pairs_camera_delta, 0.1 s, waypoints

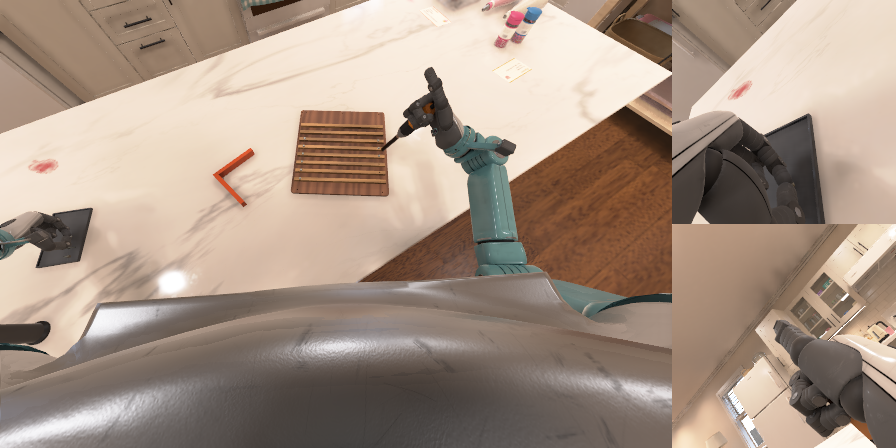R 118 -194 413, -92 27 -28, -27 -96 -6, 0, tips 65 95 79, 22 38 60, 5 35 57. L -669 36 564, 0 37 93, 58 76 -30, 0, tips 18 -39 106, 20 -52 107, 6 -44 68. Base. Head -4 68. Camera 549, 0 -38 -93

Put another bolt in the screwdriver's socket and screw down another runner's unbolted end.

R: position x=+0 y=+0 z=+0 rotation rx=+0.2 ry=+0.2 rz=-0.1 thumb thumb_x=-2 thumb_y=+1 thumb_z=+0 index index_x=+0 index_y=+2 index_z=+0 middle middle_x=+0 middle_y=+4 middle_z=-1 | L: position x=+0 y=-7 z=-19 rotation rx=+0.0 ry=+0.1 rz=+0.4 thumb thumb_x=+0 thumb_y=-3 thumb_z=-1 index index_x=+1 index_y=+4 index_z=-3 middle middle_x=+0 middle_y=+0 middle_z=-4 | base forward=+0 left=+0 turn_left=+0.0 | head pan=+0.7 tilt=+0.0
